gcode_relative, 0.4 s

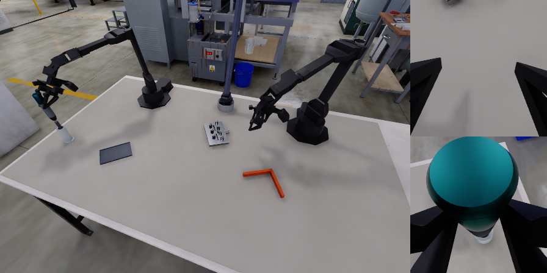R 538 -707 227, 70 -13 -70, -19 -98 -1, 31. L 238 192 113, 1 -32 -95, -100 0 -1, 66. Camera 967 231 738, -66 -25 -71, -34 94 -2

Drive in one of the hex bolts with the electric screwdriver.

T1 G91 G1 X-5.5 Y6.0 Z48.2 A-0.3 B-0.2 C-0.1 S26.2
